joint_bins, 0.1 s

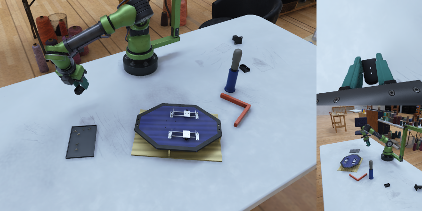R joints 17 53 -71 102 3 98 -82, 117 -321 93, -28 31 -91, 73 68 0, 30. Camera 1015 -469 768, -64 36 -68, 49 87 -1

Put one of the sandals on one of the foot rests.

112 123 130 129 123 125 128 52
